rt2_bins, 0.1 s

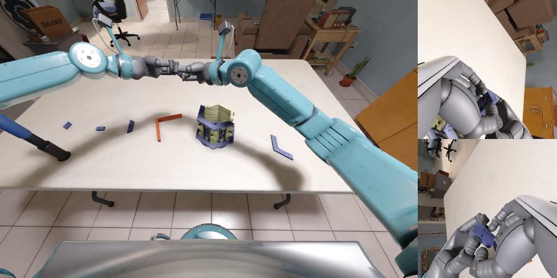R 588 110 287, 0 100 1, 74 1 -68, 19, tips 17 23 106, 17 71 107, 6 43 74. L 599 91 299, -1 -100 0, -77 1 64, 7, tips 18 -31 107, 18 -63 107, 7 -44 66. Base. Head 0 55. Camera 167 0 525, 57 0 -82, 0 -100 0

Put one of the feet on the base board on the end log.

0 128 128 128 128 128 128 207 128 130 128 129 126 128 128 128 128 128 128 128 128 128 128 255 128 128 128 128 128 128 128 128 128 128 128 128 128 128
